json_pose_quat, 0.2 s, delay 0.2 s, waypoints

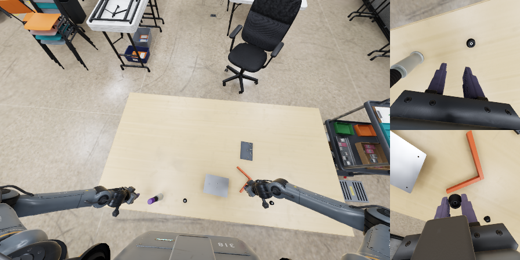R 198 -343 132, 1 0 -100, 58 -81 0, 27. L 111 383 131, 0 -1 -100, 45 89 -1, 36. Base. Camera 216 4 1054, 36 2 -93, 7 -100 0
{"right": {"position": [0.198, -0.343, 0.132], "rotation": [0.000, -0.952, -0.307, -0.004], "gripper": 0.027}, "left": {"position": [0.111, 0.383, 0.131], "rotation": [0.001, 0.230, 0.973, -0.003], "gripper": 0.036}, "base": [0.000, 0.000, 0.000]}

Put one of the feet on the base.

{"right": {"position": [0.227, -0.258, 0.118], "rotation": [0.000, -0.942, -0.335, -0.004], "gripper": 0.000}, "left": {"position": [0.096, 0.431, 0.103], "rotation": [0.004, 0.185, 0.983, -0.002]}, "base": [-0.001, 0.000, 0.000]}
